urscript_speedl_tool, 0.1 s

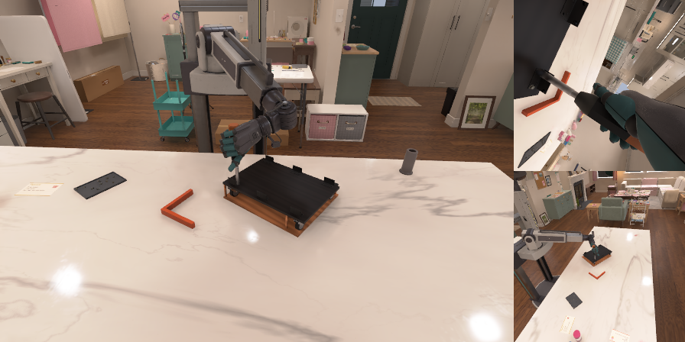R -119 379 764, -94 27 22, -20 8 -98, 0, tips 65 96 79, 21 40 85, 5 32 79, -11 31 75, -28 38 72. Base. Camera 573, 0 52 86, 100 1 0

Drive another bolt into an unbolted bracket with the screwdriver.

speedl(in_tool([-0.012, 0.000, -0.006, 0.00, 0.00, 0.00]), a=5)
rq_move(255)
set_thumb([0.000, 0.000, 0.000])
set_index([0.000, 0.000, 0.000])
set_middle([0.000, 0.000, 0.000])
set_ring([0.000, 0.000, 0.000])
set_little([0.000, 0.000, 0.000])
set_base([0.000, 0.000, 0.00])
